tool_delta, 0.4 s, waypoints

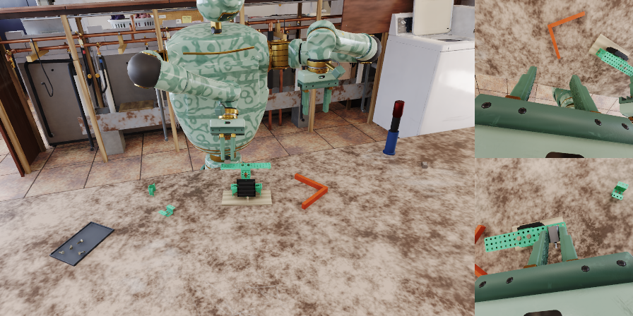R -54 486 873, -4 82 -57, -100 -3 3, 19. L 227 351 911, 1 100 0, -98 1 -21, 56. Base. Camera 1392, -2 49 87, 100 5 0

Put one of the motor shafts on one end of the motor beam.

R496498509497501498496 L500499500500498500500
